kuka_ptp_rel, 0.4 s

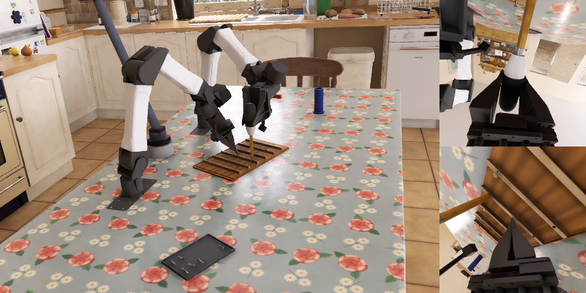R joints 65 14 116 28 109 -53, 298 -2 792, 45 18 -87, -80 -36 -48, 0. L joints 28 14 113 -6 19 -30, 360 -36 910, -20 -96 -17, 98 -20 0, 36. Camera 767 -1321 1389, -34 86 -38, 94 34 -7

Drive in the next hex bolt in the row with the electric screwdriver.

L: PTP_REL {A1 0.00, A2 0.01, A3 0.04, A4 0.00, A5 -0.04, A6 -0.10}
L: GRIP(33.6)
